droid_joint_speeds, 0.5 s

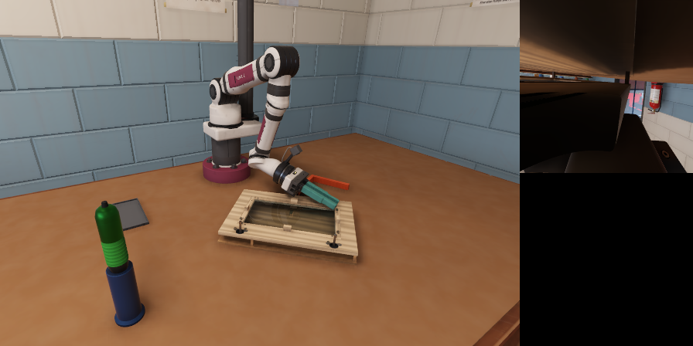R joints -3 65 139 119 114 -46, 404 121 45, 84 45 -31, -47 88 1, 11. Camera 873 -397 426, -78 48 -40, 52 86 2

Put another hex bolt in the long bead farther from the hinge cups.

[0.10, -0.18, 0.10, -0.03, -0.13, 0.14, 0.86]
